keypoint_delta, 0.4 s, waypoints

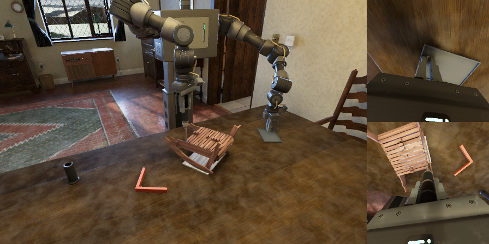R 1 360 810, 1 100 -1, -59 0 -80, 30. L 514 642 1101, 1 100 0, 2 0 -100, 10. Base. Camera 657, -1 47 88, 100 2 0

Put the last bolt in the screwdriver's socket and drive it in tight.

R500503499482500477518500526 L500501500500500495500500504 B500500500
